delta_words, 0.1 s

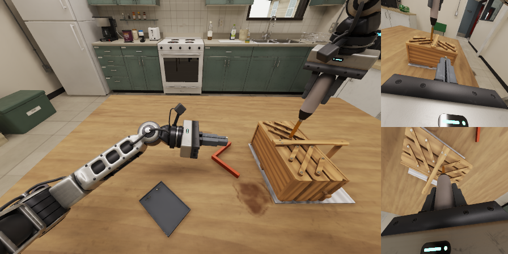R 356 176 360, 10 99 9, -69 0 72, 35. L 95 283 289, 99 11 -2, -2 0 -100, 2. Base. Camera 487, 0 62 78, 100 0 0

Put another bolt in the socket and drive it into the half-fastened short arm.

R down 4 tipaway 0 close 10 L right 0 close 1 B500500500
